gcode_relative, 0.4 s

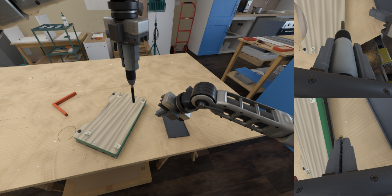R 441 -25 87, 31 54 -78, -13 -79 -59, 2. L 455 82 300, 0 0 -100, -50 -87 0, 32. Base. Head 4 42. Camera 124 6 459, 74 5 -67, 7 -100 0

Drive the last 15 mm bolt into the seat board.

T1 G91 G1 X0.2 Y18.0 Z4.9 A0.3 B-22.5 C16.7 S0.4
T2 G91 G1 X10.3 Y-10.3 Z1.1 A0.0 B0.0 C0.0 S0.0
